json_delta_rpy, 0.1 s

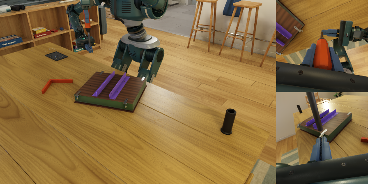R 327 -60 133, 33 91 -23, 94 -34 0, 2. L 335 -52 319, 0 0 -100, -55 -83 0, 30. Base. Camera 1159 1033 661, -65 -55 -52, -65 76 0

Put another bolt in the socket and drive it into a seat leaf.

{"right": {"grip": 0.00}, "left": {"position": {"x": -1.2, "y": 1.1, "z": -3.9}, "grip": 0.01}}
